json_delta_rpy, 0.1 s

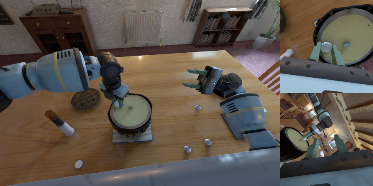R 474 -246 312, 0 97 25, 34 -23 91, 46. L 485 52 182, 0 0 -100, -59 -81 0, 31. Base. Camera 146 -10 629, 65 -8 -75, -12 -99 0

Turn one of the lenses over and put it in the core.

{"left": {"position": {"x": -0.6, "y": -0.4, "z": -0.5}, "grip": 0.00}}
